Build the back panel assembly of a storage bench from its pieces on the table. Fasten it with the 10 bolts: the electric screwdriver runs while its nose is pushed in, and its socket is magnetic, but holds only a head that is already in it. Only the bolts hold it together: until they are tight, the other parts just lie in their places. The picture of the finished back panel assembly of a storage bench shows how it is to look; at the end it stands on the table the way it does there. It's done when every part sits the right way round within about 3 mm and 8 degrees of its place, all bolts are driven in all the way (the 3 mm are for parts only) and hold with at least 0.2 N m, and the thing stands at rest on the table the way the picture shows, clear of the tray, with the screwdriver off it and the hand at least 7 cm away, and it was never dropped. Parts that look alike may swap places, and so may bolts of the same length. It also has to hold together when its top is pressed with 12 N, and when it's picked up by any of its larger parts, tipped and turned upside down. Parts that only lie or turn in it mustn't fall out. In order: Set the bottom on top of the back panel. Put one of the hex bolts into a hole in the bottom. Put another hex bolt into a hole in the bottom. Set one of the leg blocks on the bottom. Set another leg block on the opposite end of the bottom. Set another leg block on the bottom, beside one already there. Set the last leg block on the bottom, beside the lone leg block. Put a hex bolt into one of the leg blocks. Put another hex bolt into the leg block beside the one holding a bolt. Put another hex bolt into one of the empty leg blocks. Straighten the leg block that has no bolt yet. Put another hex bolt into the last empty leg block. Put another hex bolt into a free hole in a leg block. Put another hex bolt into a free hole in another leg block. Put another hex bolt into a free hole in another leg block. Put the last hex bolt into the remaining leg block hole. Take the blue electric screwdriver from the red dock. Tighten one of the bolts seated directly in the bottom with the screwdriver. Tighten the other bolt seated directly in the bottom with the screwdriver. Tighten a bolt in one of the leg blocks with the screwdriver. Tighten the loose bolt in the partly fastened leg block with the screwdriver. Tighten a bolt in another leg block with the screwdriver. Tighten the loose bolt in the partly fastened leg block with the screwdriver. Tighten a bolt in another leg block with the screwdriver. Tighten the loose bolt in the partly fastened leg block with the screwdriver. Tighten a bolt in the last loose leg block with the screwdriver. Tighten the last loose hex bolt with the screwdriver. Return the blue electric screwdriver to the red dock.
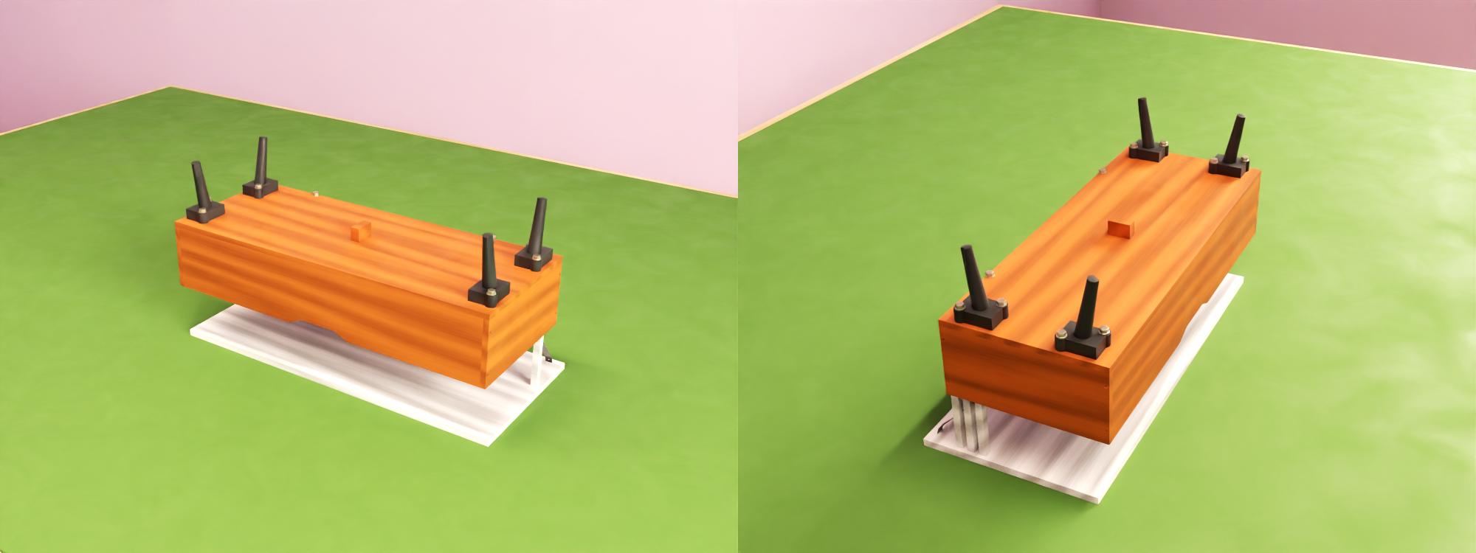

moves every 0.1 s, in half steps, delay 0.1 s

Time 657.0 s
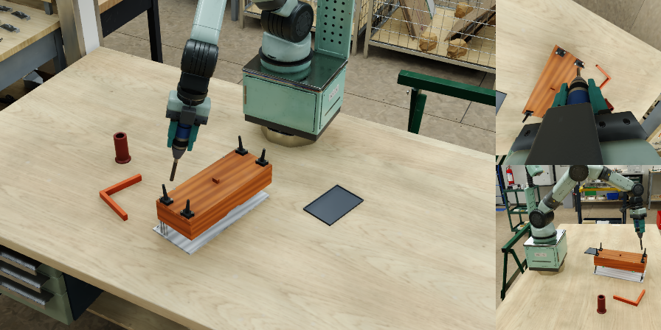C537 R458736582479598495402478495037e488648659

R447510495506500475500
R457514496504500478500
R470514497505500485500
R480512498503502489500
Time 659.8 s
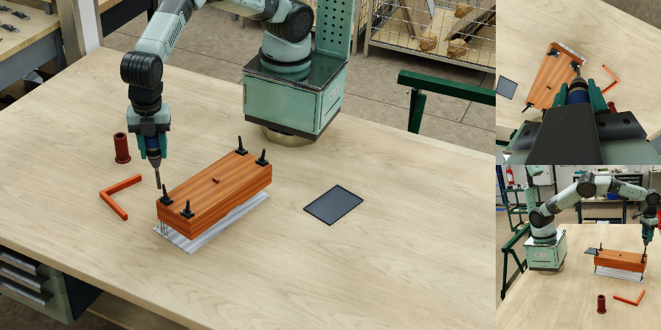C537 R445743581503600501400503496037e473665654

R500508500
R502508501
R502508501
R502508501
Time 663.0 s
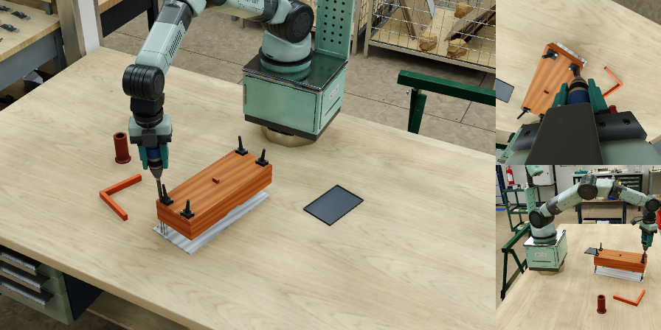C537 R445750581503600501400503496037e472667653

R500510500
hold
hold
R500510500
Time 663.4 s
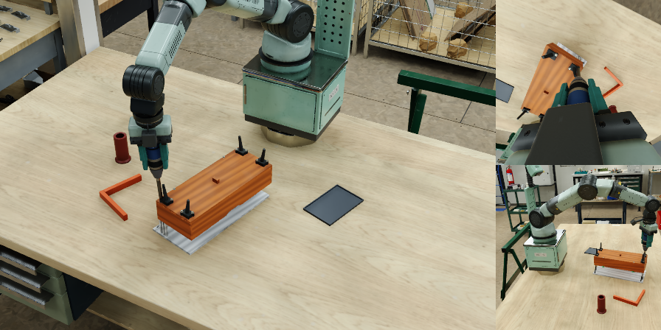C537 R445750581503600501400504496037e472668653

hold
hold
hold
hold
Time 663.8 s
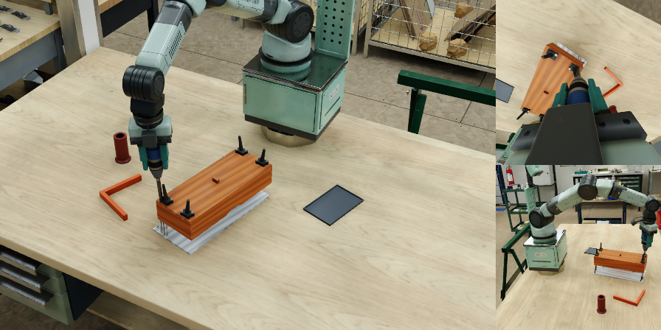C537 R445751581503600501400504496037e472668653

hold
hold
hold
R500510500
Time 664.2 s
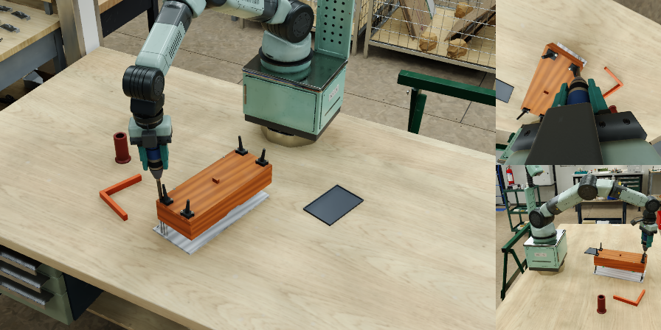C537 R445751581503600501400504496037e472668653

hold
hold
hold
R500510500
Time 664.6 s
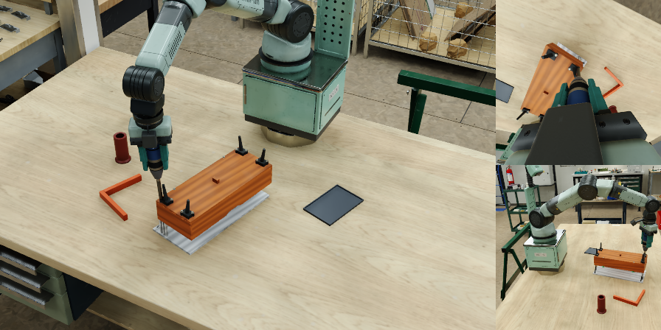C537 R445751581504600501400504496037e472668652

hold
hold
hold
R500510500
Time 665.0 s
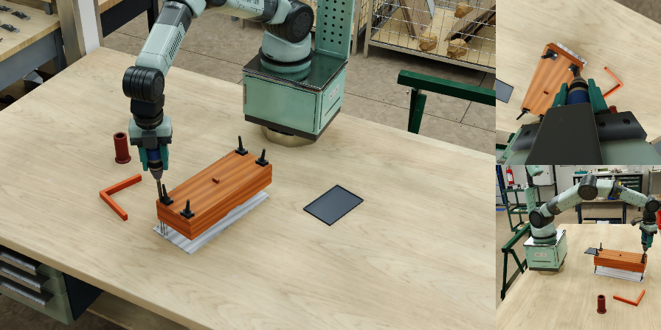C537 R445751581503600501400504496037e472668652

hold
hold
hold
hold
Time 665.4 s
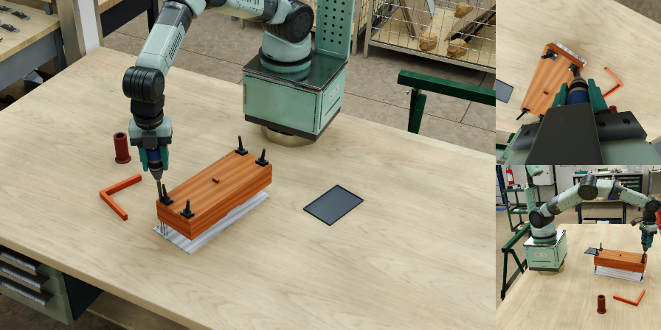C537 R445751581503600501400504496037e472668652

hold
hold
hold
hold
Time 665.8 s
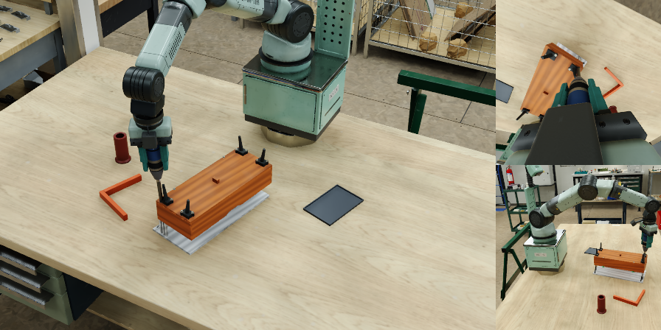C537 R445751581503600501400504496037e472668652

hold
hold
hold
hold
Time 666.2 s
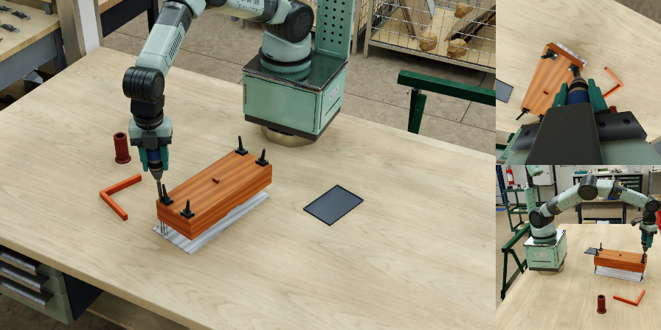C537 R445751581504600501400504496037e472668652

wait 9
R498502501498500499500
R494498505497500495500
R489498509491500489500
R485500514486500485500
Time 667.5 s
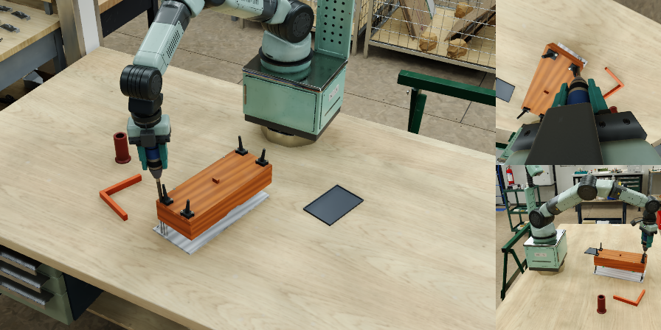C537 R445751582506600499400506495037e471668653

R480502519481500480500e454504551
R477502522480500477500
R474506524478500475500
R477506522478500477500
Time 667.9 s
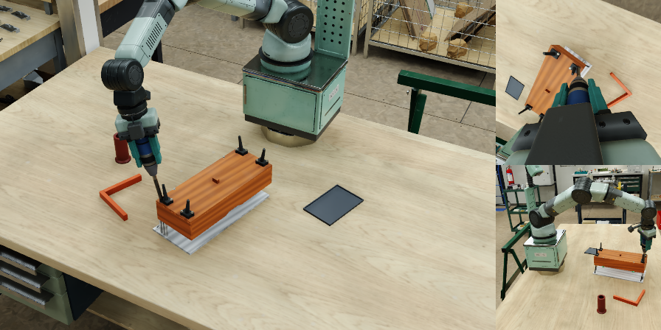C537 R440751586522596484402521493037e462669663

R477506520480500477500
R480504517482500482500
R486496511489500488500
R490490505495500494500
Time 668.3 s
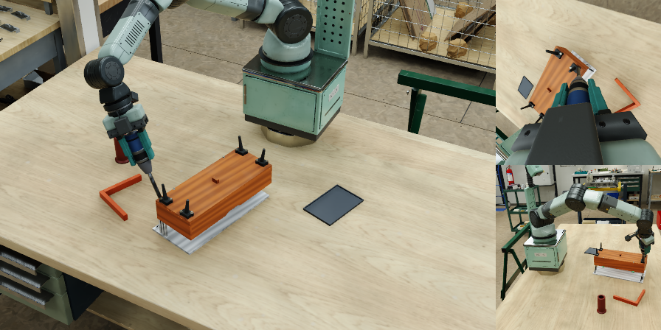C537 R436753590536589471407534489037e453674673

R490482499499500498500
R488478498
R492484498
R496492499
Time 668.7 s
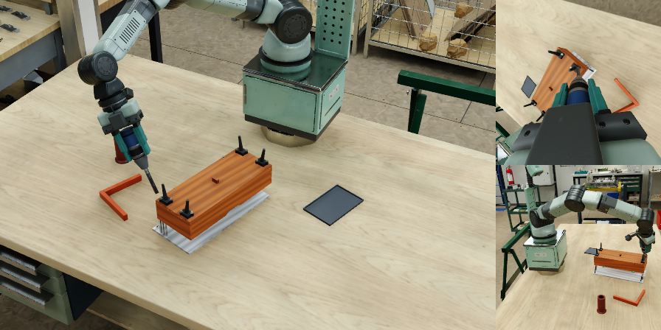C537 R434749590538588470407536489037e452675675

hold
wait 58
R498486508500502500500
R495470517502504501500
R484466541505510506500
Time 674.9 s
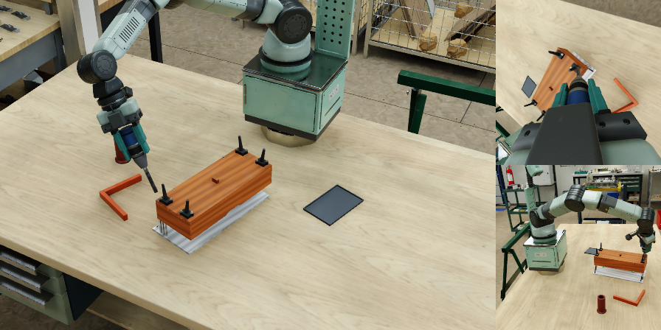C537 R434748590537588470407536489037e452674675

R469476570510520509500
R461488589512526510500
R463496597514528510500
R461502603515530513500
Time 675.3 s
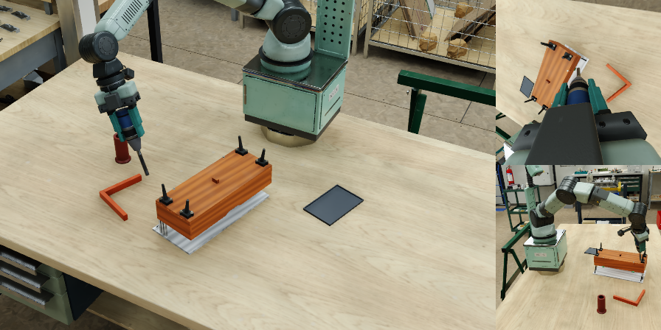C537 R428743603529591471405531503037e455663684

R460510601515530513500
R459516603517530511500e517468541
R460518601518528510500
R462518599516528509500
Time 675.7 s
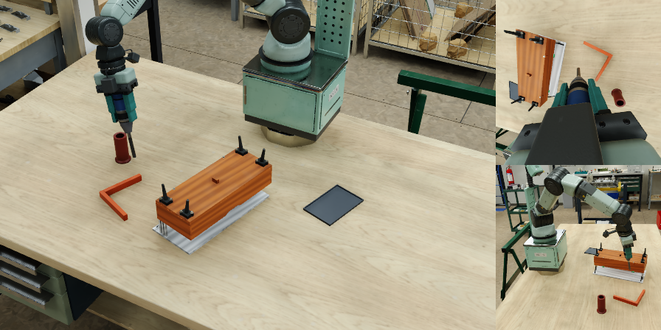C537 R420746625514596476406521528037e460654695

R465520598517528507500
R466520594519526508500
R465524596519526508500
R469522585517524505500
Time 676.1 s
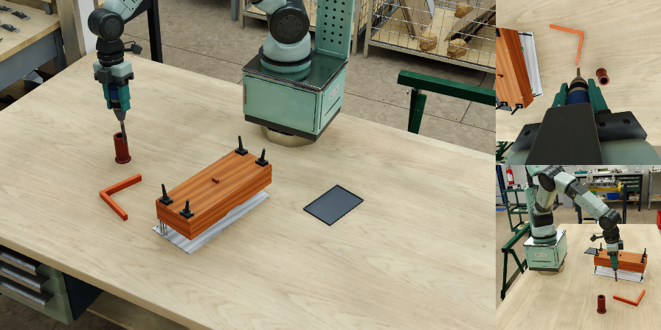C537 R412750647504599487413510549037e462650699

R474520574515520505500
R483516551511514503500
R489516538508510502500
R494512521504506499500
